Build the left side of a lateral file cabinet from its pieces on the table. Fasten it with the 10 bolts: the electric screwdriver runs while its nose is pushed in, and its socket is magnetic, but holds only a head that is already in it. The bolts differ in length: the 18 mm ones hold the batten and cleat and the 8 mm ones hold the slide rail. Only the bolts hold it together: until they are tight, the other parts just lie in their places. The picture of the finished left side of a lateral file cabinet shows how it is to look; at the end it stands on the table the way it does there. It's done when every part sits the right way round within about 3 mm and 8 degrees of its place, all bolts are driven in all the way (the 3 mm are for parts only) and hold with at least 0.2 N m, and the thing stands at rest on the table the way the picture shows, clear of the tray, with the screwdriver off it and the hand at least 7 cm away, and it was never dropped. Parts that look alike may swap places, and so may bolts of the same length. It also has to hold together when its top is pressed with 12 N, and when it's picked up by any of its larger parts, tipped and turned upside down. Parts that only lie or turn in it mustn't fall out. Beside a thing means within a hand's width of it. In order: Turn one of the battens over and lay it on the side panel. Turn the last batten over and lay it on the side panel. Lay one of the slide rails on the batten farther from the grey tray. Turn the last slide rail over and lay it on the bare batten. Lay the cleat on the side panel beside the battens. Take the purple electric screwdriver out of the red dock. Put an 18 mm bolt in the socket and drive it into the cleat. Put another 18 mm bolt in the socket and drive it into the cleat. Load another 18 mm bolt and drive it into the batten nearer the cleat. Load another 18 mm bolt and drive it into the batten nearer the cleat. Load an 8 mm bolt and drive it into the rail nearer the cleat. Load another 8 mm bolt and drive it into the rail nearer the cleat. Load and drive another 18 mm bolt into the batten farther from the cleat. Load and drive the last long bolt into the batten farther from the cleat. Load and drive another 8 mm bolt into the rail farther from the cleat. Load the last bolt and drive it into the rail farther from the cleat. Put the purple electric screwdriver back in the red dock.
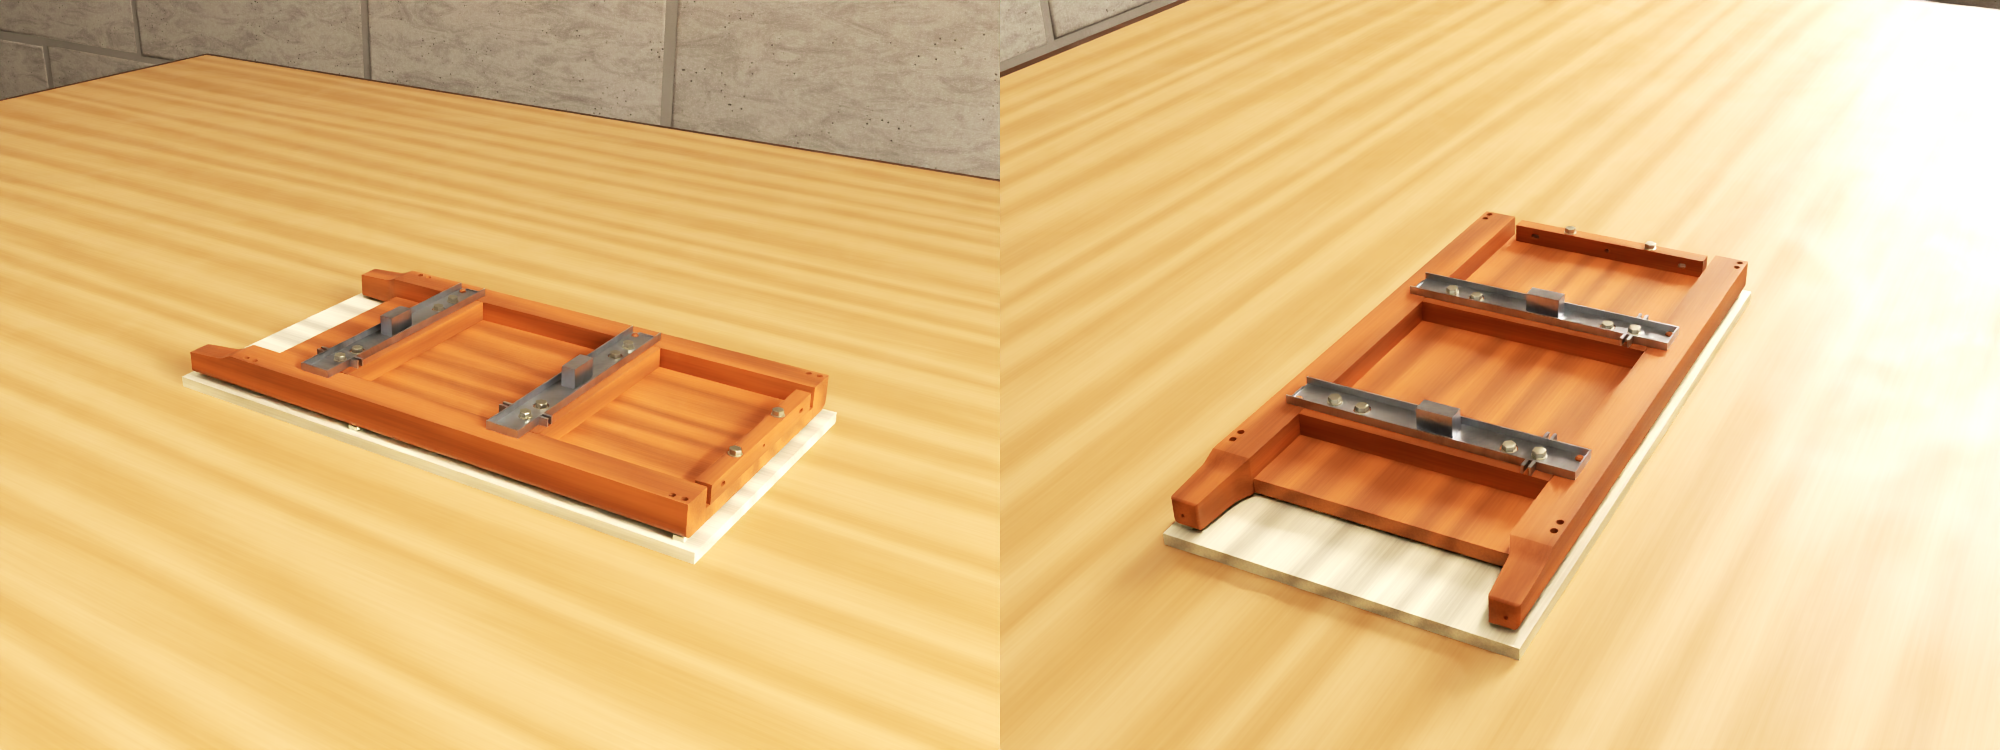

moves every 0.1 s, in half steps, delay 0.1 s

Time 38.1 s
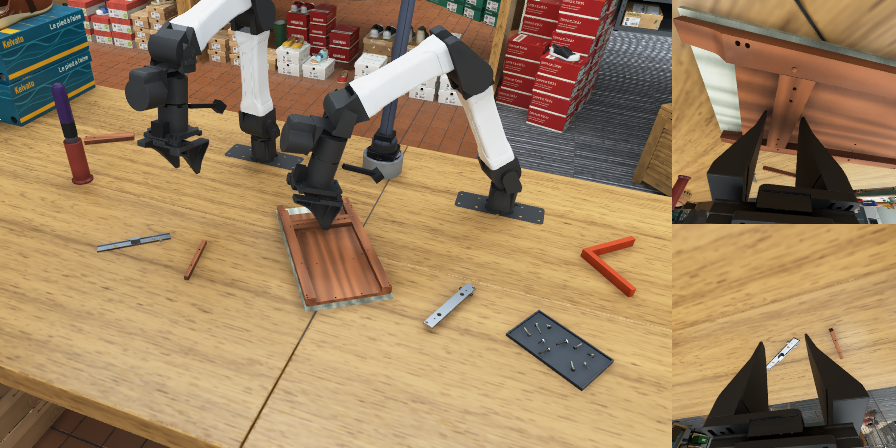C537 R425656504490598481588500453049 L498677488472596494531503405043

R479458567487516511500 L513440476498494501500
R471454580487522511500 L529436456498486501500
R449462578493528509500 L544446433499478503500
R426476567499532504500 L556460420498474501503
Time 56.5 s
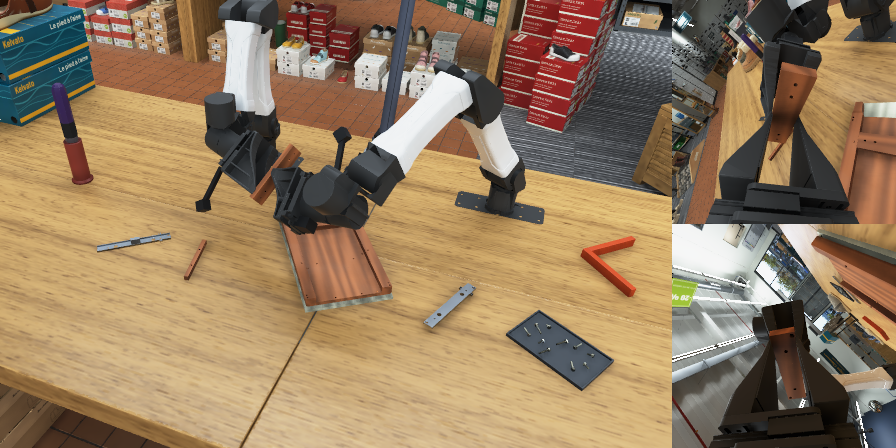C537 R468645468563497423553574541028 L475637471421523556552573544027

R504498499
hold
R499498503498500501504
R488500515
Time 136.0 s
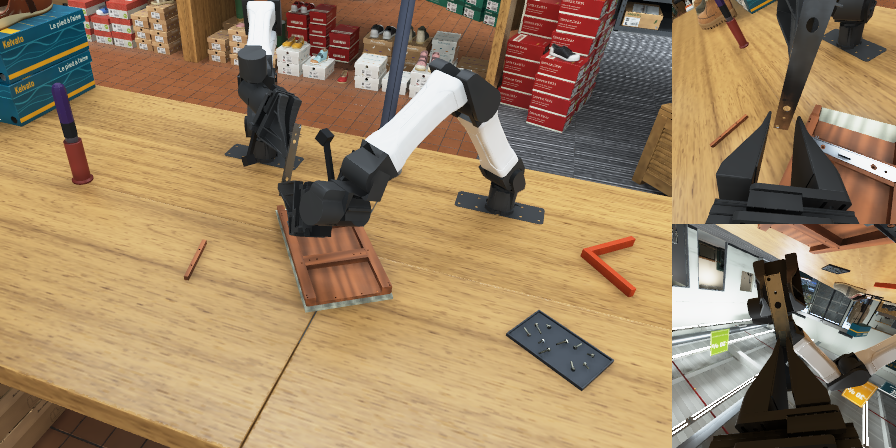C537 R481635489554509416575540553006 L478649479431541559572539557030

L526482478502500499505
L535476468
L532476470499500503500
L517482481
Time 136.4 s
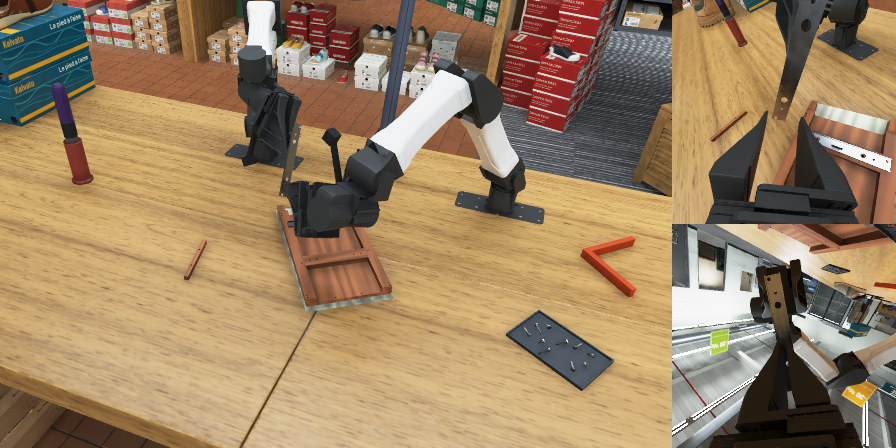C537 R481635489554509416575540553006 L483647475432542560573537558038

hold
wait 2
L500496500
hold
R502502495512502492500 L513500489490498501500
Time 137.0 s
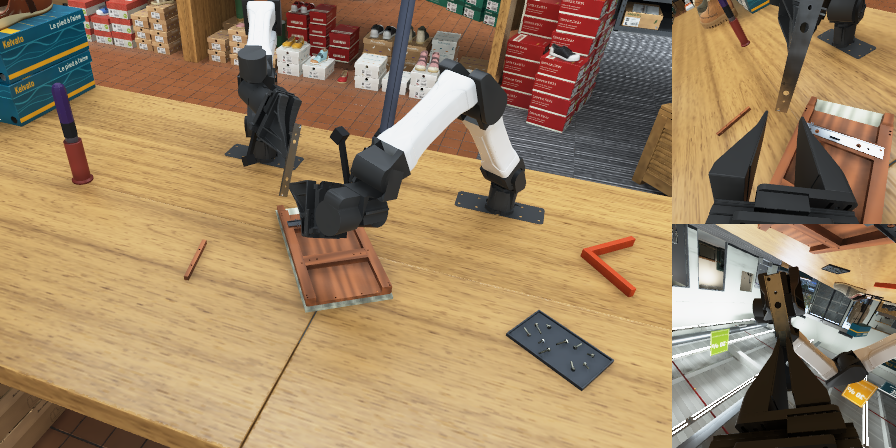C537 R481635489554509416575540553006 L485645473431542559573538557038

R507504485527504482500 L532504471475496501500
R517502475546506473500 L558512456459494498500
R521498469556510467500 L578516445447496495500
R522498467563514463500 L590520442442498493500
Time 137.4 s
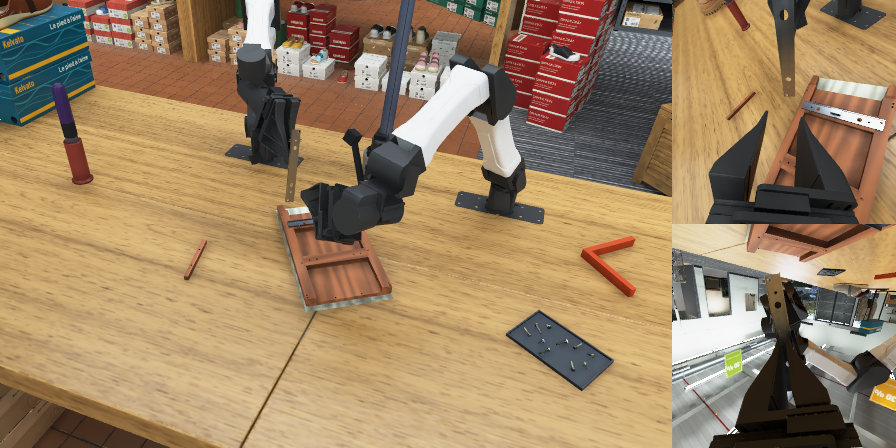C537 R483637486553522418581516557006 L493647466430553548571548551038

R521502465567518461500 L596522447443500489500
R523506464568522463500 L602522453448502485500
R526506465568524465500 L603520457451504481500
R528508465569526467500 L609520459454506478500
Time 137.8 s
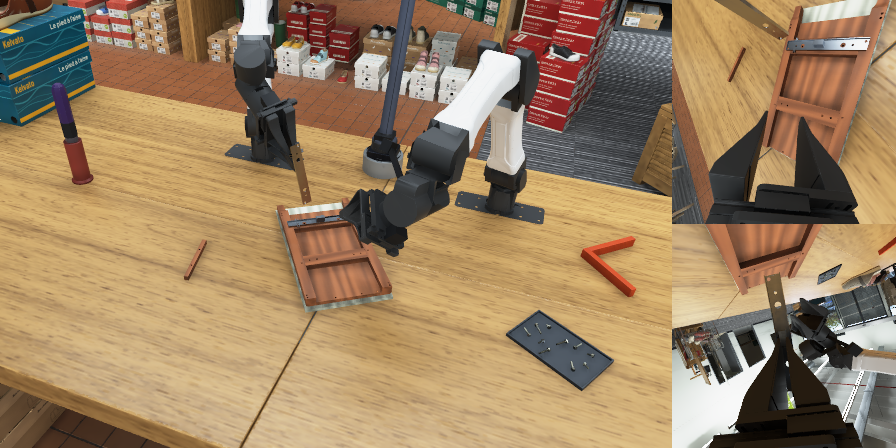C537 R487638479552544427585470543006 L512652455435572524575559530038

R527510463568528469500 L612518462458508477500
R526514465568532471500 L611514467461508474500
R526516465570534475500 L613512472465510472500
R526520465568536478500 L616510480468510471500
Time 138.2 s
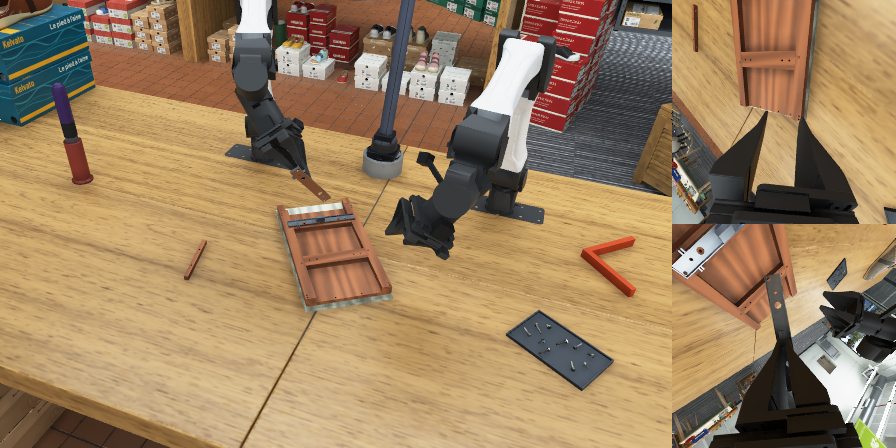C537 R492641473551564443580440503006 L533656447449586503586551509038

R526522465565538481500 L615510484472510470500
R525528468567540485500 L616506491473512467500
R524532466567542487500 L616502497477514466500
R522538467566544489500 L618498502481514464500
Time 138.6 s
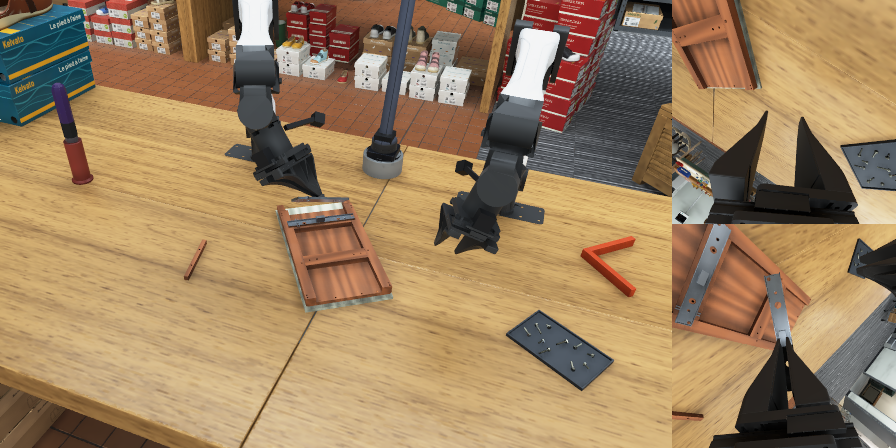C537 R497646466548580463566440455006 L556657443467594488594532493038

R522542471566546494500 L615498508483512466500
R520546474567546497500 L603496510487512469500
R519550476564546501500 L588494513492510473500
R515552482559542504500 L564494513494508479500
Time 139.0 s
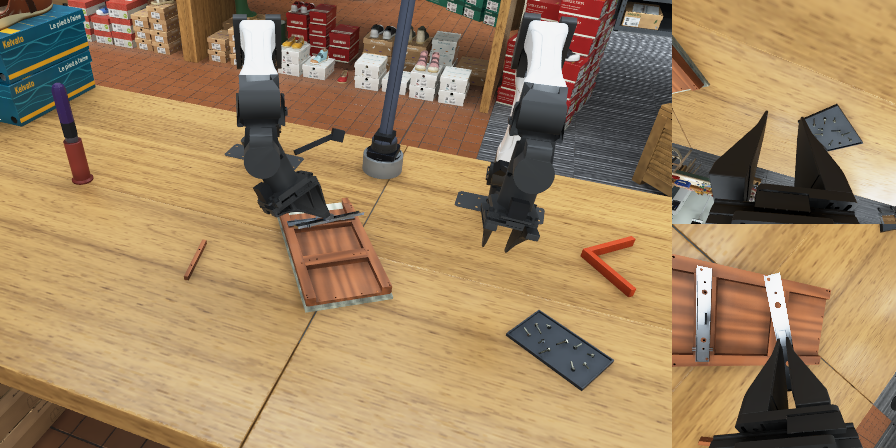C537 R501654460544589488542467415006 L577657444487597479598509483038

R511548490551538505500 L545494514496506484500
R508546493538528505500 L525496510
R505544496523516505500 L513498506501500496500
R503540497511508502500
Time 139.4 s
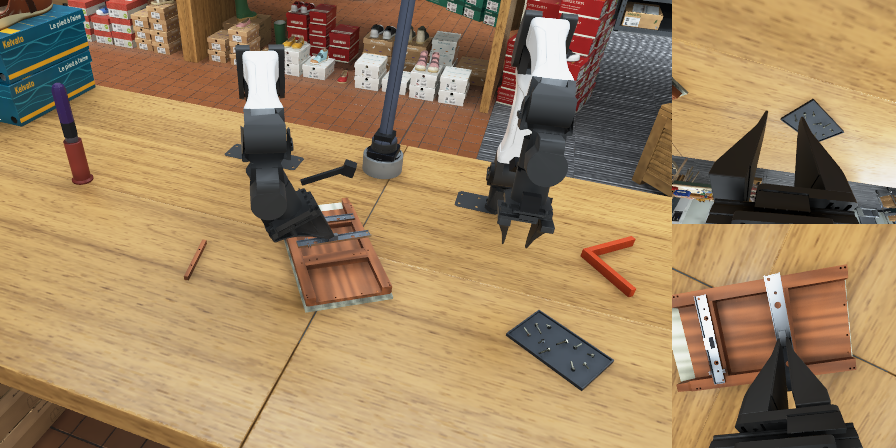C537 R503664458540591506521497402006 L584656445495597477598500479038

R502536499
R501526502
hold
hold
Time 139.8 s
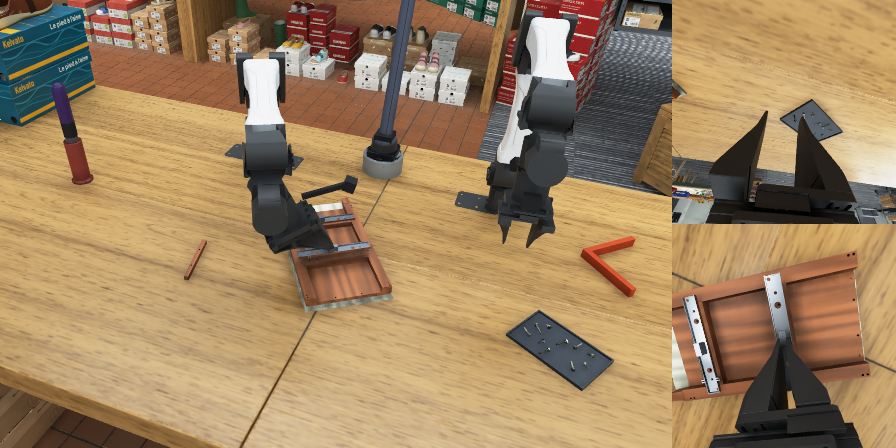C537 R503669457540591507519500402006 L584656445495597478598500479038

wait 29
R504508501
R507516502
R507518502501500502500
R504516501
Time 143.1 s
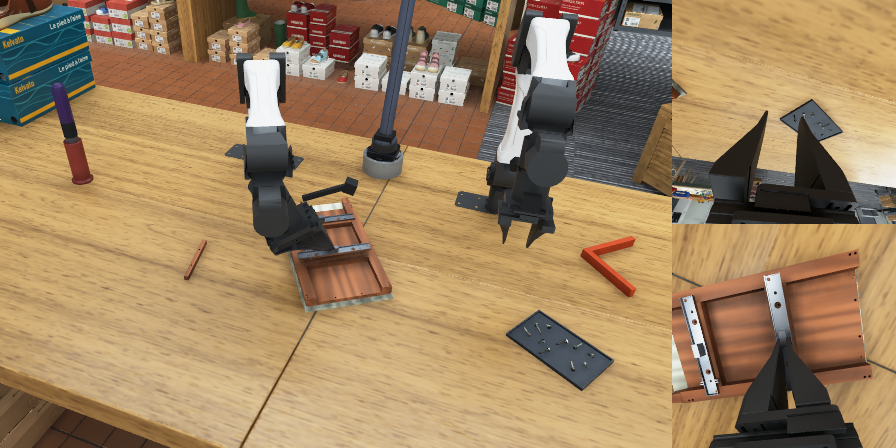C537 R504671457540591507519500402006 L584656445495597478598500479038

hold
hold
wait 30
R503506501
R505506502499500498500
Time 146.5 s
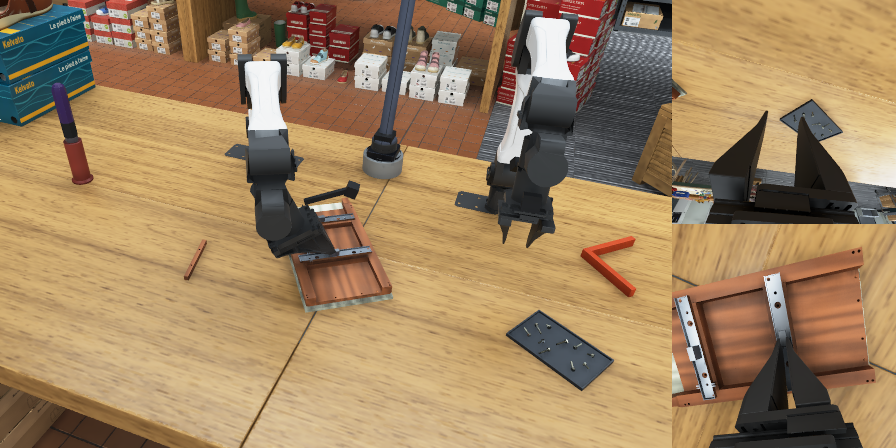C537 R504672457539592507519500402006 L584656445495597478598500479038

R503510503
R499512504503500501500
R497514503503500503500
R497518503504500505500
R499520504
R494522502503500508500
R493524505
R492526503
R497522503504500505500
R503510501501500504500
R502506499501500502500
R501506497
hold
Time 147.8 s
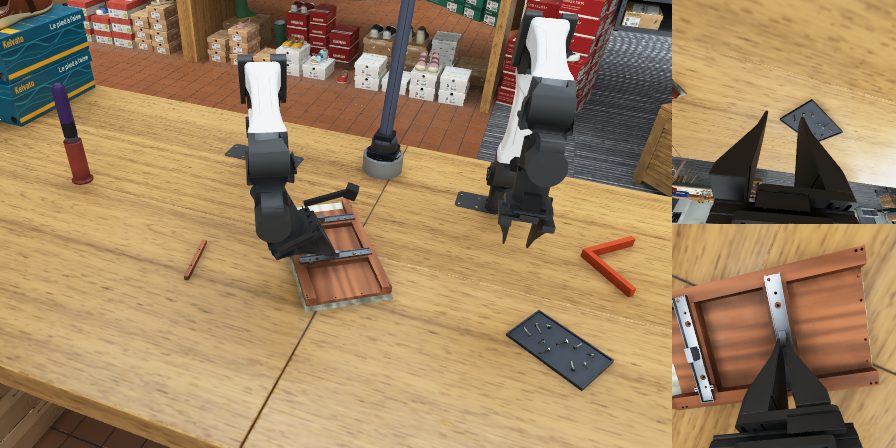C537 R504673458540591508519500402006 L584656445495597478598500479038

hold
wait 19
R502506499500500500524
hold
hold
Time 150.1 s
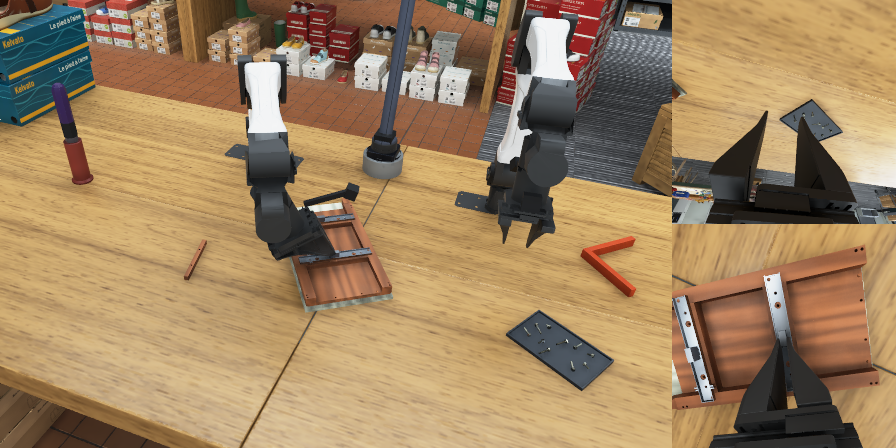C537 R504673457540591508519500402019 L584656445495597478598500479038

hold
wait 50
R502492499500500500505
R502468499
R489454493493496505503
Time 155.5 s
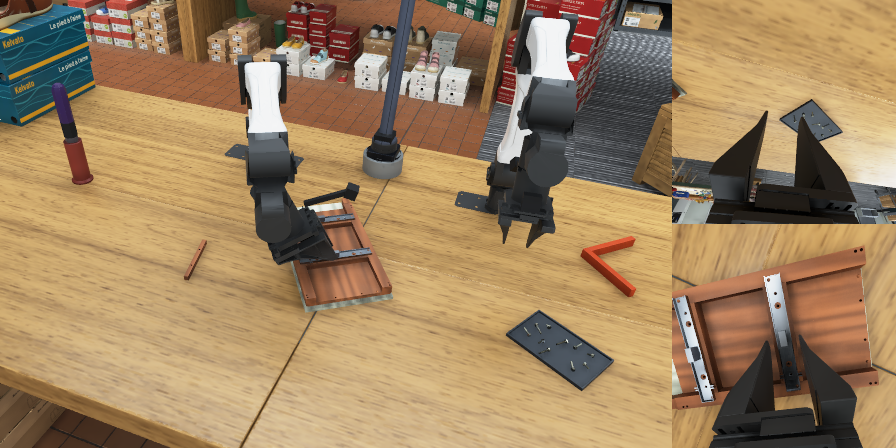C537 R504672458540591508519500402035 L585656445495597478598500479038

R460458484481490513500
R433476479471482521507
R406496474463480528500
R391510475463478532506
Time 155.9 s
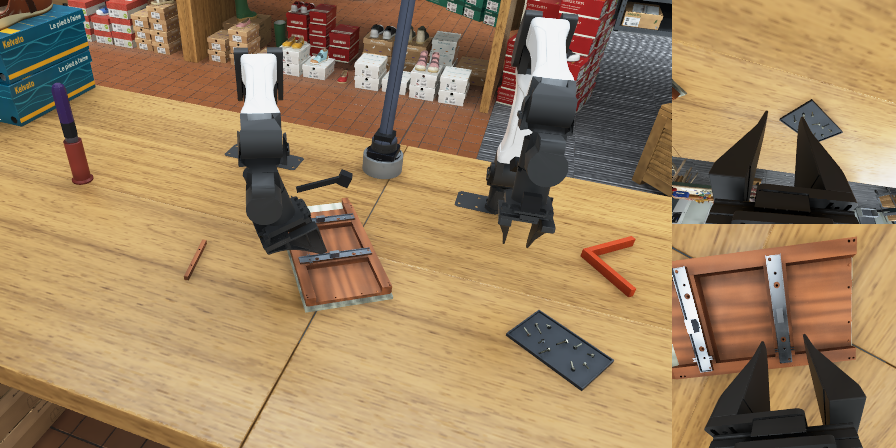C537 R495667455530595499528490404046 L585656445495597478598500479038

R385514482466478536500
R386514485469480539506
R388512489474482539500
R388508491476482540507
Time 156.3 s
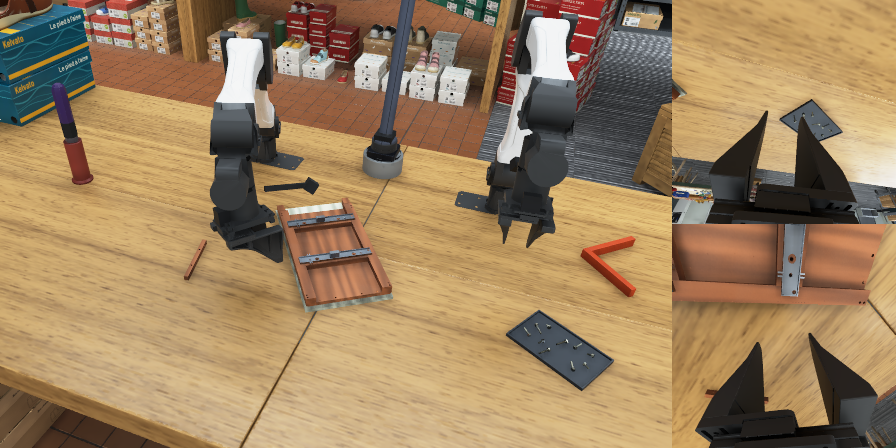C537 R472671451507598480545479413058 L585656445495597478598500479038

R385502494479484542500
R386498501483488542505
R388496506485490541500
R400494510488490538504
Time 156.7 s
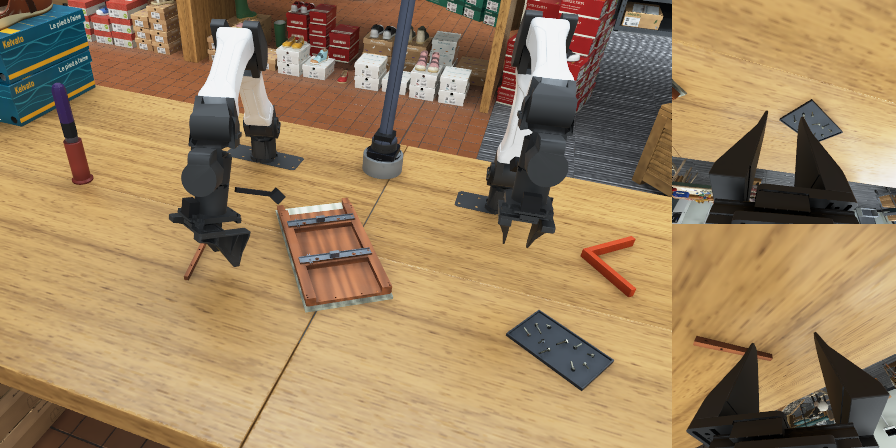C537 R450672451482593468559484421070 L585656445495597478598500479038

R416490513493492534500
R436488512495496527500
R455488512496498518500
R474490509498500511500
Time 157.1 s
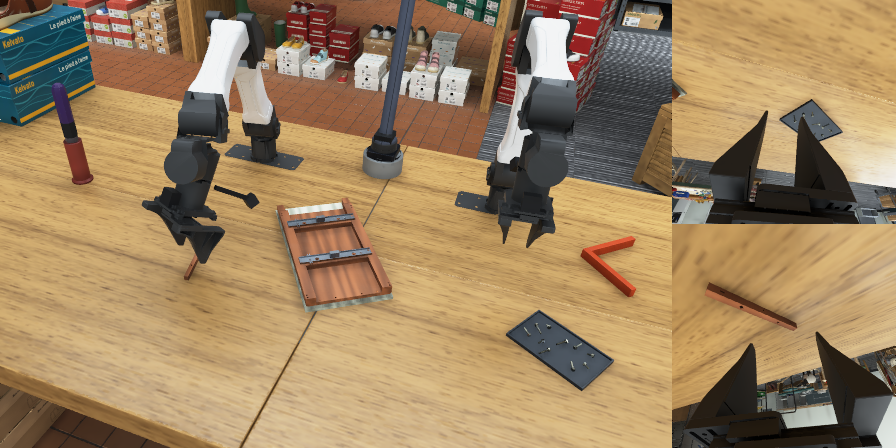C537 R434671453464586463565494424074 L585656445495597478598500479038

R487492505498500505500
hold
R496496501
hold
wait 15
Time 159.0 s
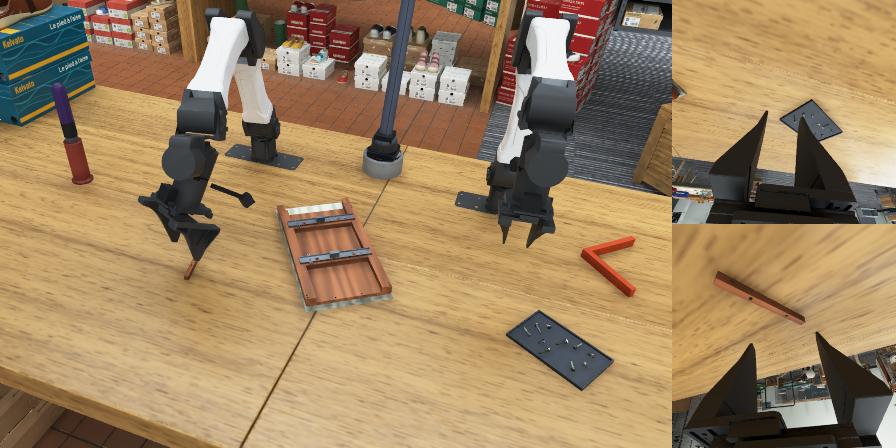C537 R432671454462584462566496425074 L585656446495597478598500479038

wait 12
R496496501500498500492
R499500504508486499500
R505506509518470498481
R508512512529454492500
R511518517535444490485
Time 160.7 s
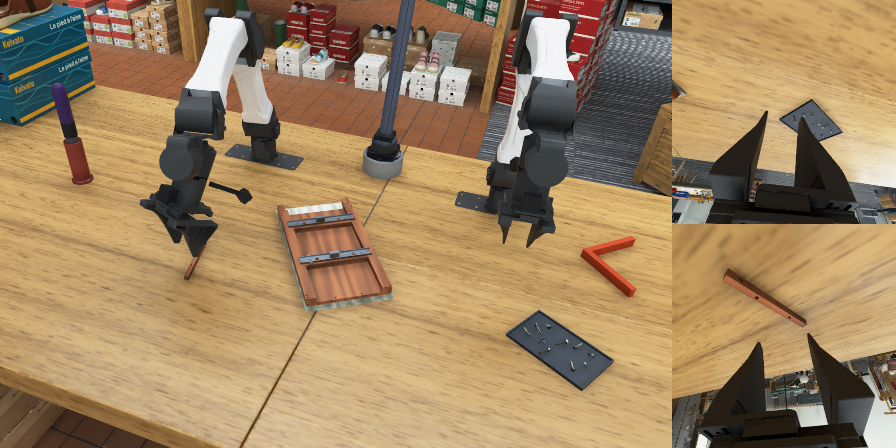C537 R433671455466587464573500431048 L585656446495597478598500479038

R511518519533442486500
R511516519529446485490
R507514514522454486500
R506514511517466488500
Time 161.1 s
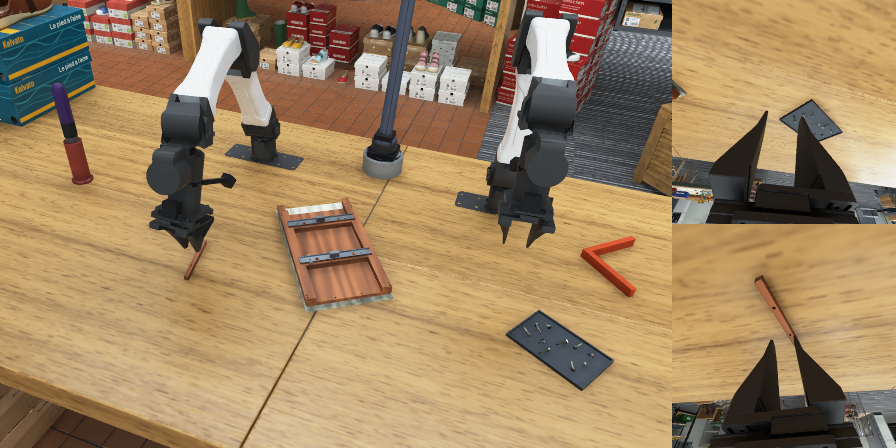C537 R435674459486596474593504464023 L585656446495597478598500479038

R503520508510480492500
R501528504505490496500
R501532502
R501530502502498499500
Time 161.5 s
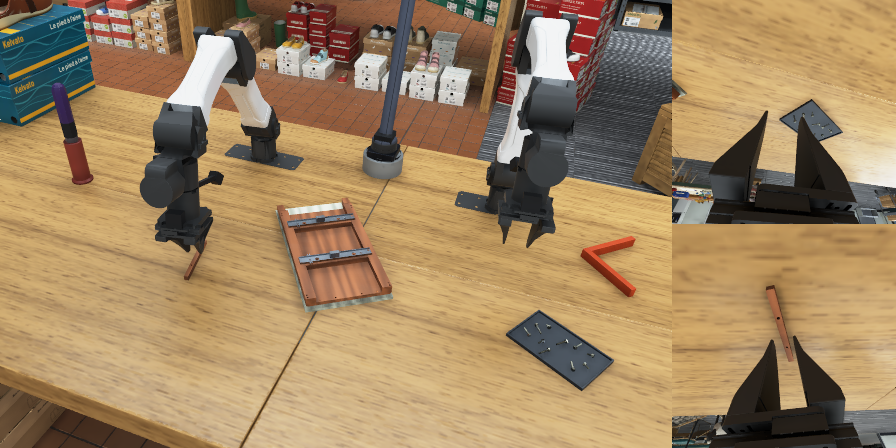C537 R436677460495598480598501480023 L585656446495597478598500479038

R501522504
R499512503
hold
hold
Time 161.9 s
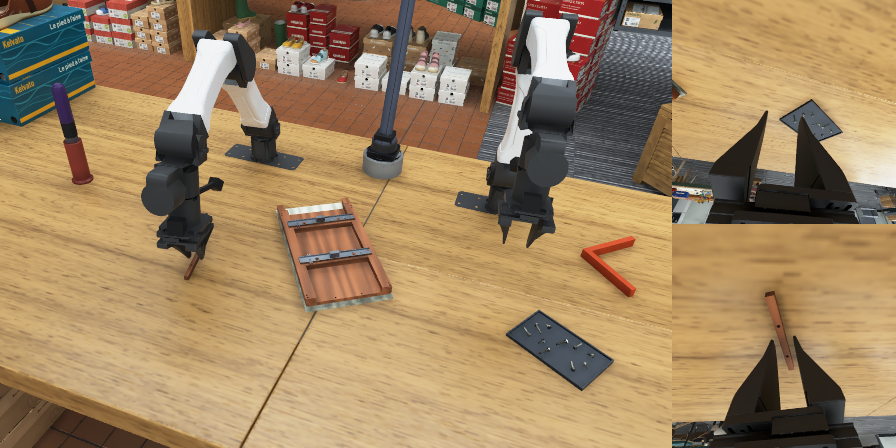C537 R436680460495598480598501481023 L585656446495597478598500479038

hold
hold
hold
R501508502502500499477
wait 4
